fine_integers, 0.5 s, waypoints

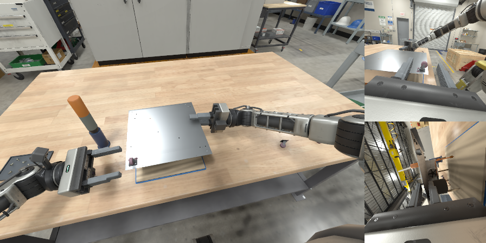R 482 -134 116, 12 99 2, 0 2 -100, 18. L 346 112 147, 0 -100 9, -99 -1 -13, 61. Base. Head -12 46. Camera 119 -17 502, 68 -15 -72, -21 -98 0
48188,-13399,11620,-15457,986,-956,1788,34591,11219,14657,10852,-12319,13502,6090,0,0,0,-2140,8036

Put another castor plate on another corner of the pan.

48184,-14820,11598,-15464,986,-953,2341,34591,11220,14664,10851,-12320,13503,6090,6,7,3,-2131,8036
